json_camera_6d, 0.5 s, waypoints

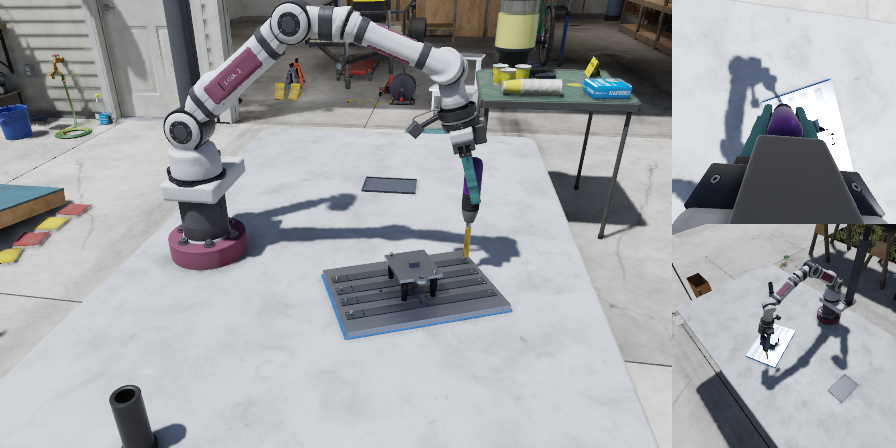R 266 -60 1007, 30 87 40, -18 46 -87, 34. Camera 1355, -3 -89 -46
{"arm": {"position": [0.266, -0.060, 1.007], "rotation": [0.937, -0.186, -0.296, -0.184, 0.458, -0.870], "gripper": 0.034}}

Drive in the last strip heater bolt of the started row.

{"arm": {"position": [0.264, -0.059, 1.019], "rotation": [0.940, -0.187, -0.285, -0.172, 0.460, -0.871], "gripper": 0.024}}
